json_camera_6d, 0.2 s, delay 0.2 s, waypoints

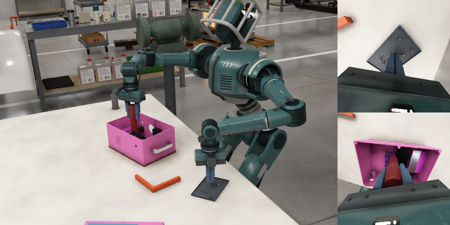R -155 14 1709, 4 93 37, -87 -14 47, 35. L 158 253 1483, 5 93 37, 100 -6 3, 2. Base. Camera 833, -5 -93 -38
{"right": {"position": [-0.155, 0.014, 1.709], "rotation": [-0.493, 0.339, -0.801, -0.869, -0.145, 0.473], "gripper": 0.035}, "left": {"position": [0.158, 0.253, 1.483], "rotation": [-0.053, -0.371, 0.927, 0.997, -0.065, 0.031], "gripper": 0.002}, "base": [0.000, 0.000, 0.000]}

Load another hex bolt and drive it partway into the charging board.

{"right": {"position": [-0.155, 0.014, 1.709], "rotation": [-0.491, 0.349, -0.798, -0.869, -0.138, 0.475], "gripper": 0.000}, "left": {"position": [0.158, 0.253, 1.484], "rotation": [-0.058, -0.370, 0.927, 0.997, -0.070, 0.035], "gripper": 0.000}, "base": [0.000, 0.000, 0.000]}
